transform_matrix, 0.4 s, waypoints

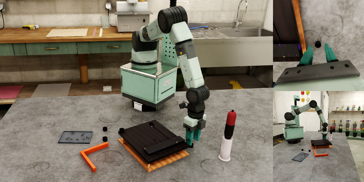R 218 413 40, 0 -1 -100, -98 18 0, 42. Camera 1141 840 712, -71 -58 -40, -63 78 0
matrix: -0.175 -0.985 -0.003 0.218 -0.984 0.175 -0.012 0.413 0.013 0.001 -1.000 0.040; gripper: 0.042

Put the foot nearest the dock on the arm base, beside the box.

matrix: -0.176 -0.984 -0.001 0.219 -0.984 0.176 -0.009 0.413 0.010 -0.001 -1.000 0.036; gripper: 0.032
